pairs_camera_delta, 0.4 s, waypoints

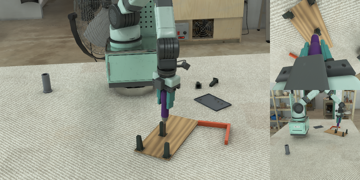R 114 47 1478, 1 85 52, -69 -37 62, 35. Camera 840, -4 -91 -42

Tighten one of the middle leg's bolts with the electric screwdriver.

position x=+14 y=+26 z=-37 rotation rx=+14.3 ry=-2.3 rz=+3.3 grip=-10
